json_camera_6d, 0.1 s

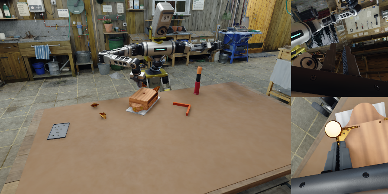R -43 -88 1406, 15 71 69, 91 18 -38, 4. L 368 -369 1397, -99 15 -7, 6 -7 -100, 15. Base. Camera 1407, 0 -90 -44
{"right": {"position": [-0.043, -0.088, 1.406], "rotation": [0.394, -0.683, 0.615, 0.907, 0.179, -0.382], "gripper": 0.004}, "left": {"position": [0.368, -0.369, 1.397], "rotation": [0.149, 0.987, -0.056, 0.063, -0.066, -0.996], "gripper": 0.015}, "base": [0.000, 0.000, 0.000]}

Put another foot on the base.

{"right": {"position": [-0.043, -0.087, 1.408], "rotation": [0.394, -0.684, 0.614, 0.907, 0.179, -0.382], "gripper": 0.000}, "left": {"position": [0.368, -0.369, 1.397], "rotation": [0.150, 0.987, -0.058, 0.063, -0.068, -0.996], "gripper": 0.015}, "base": [0.000, 0.000, 0.000]}
